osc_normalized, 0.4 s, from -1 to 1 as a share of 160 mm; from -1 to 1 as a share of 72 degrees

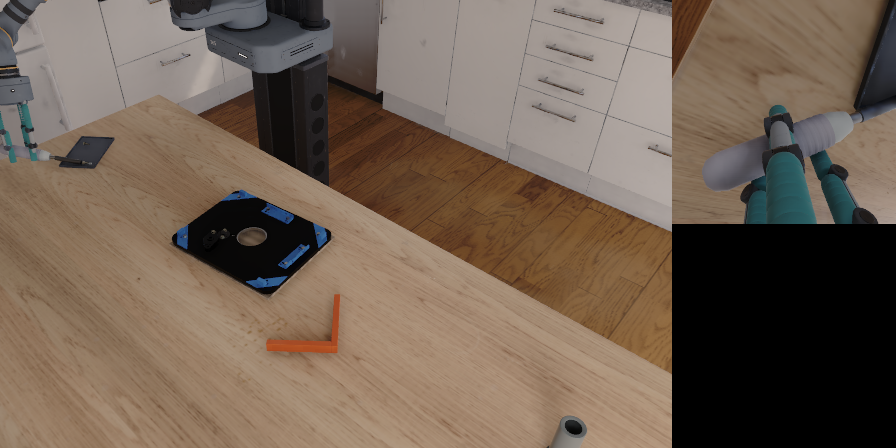R 714 -137 799, 22 29 -93, -96 21 -16, 45. Base. Camera 1112 1354 1651, -56 -53 -64, -68 73 0

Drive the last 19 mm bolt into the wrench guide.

[-0.040, 0.008, 0.021, -0.002, -0.003, -0.022, 0.53, 0.000, 0.000, 0.000]
